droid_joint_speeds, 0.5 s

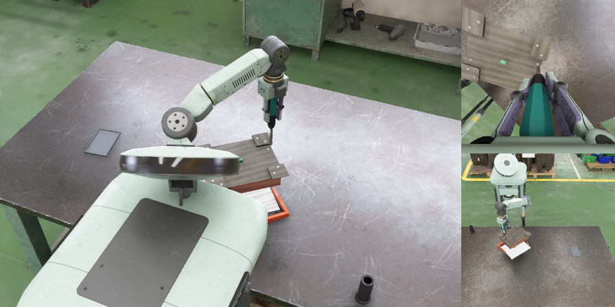R joints -42 119 77 74 64 109 -97, 759 -2 343, 0 0 -100, 85 -52 0, 27. Torso joints 616. Base. Camera -529 -409 1448, 67 29 -69, 39 -92 -1

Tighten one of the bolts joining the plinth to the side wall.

[0.06, -0.18, -0.22, -0.01, 0.22, 0.17, 1.89, 1.00, 0.001, 0.000, 0.000, 0.000]
